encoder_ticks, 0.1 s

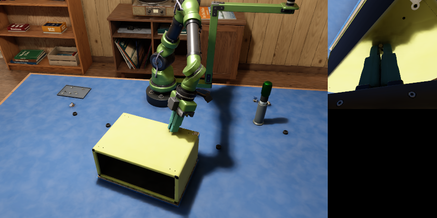R joints -63 23 -49 105 -19 63 56, 407 93 166, 20 -28 -94, 82 57 1, 6. Camera 1140 166 814, -78 -11 -61, -13 99 -1
1333,2305,1487,3238,1834,2761,2691,6

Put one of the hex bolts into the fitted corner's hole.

1341,2304,1497,3240,1831,2756,2695,12
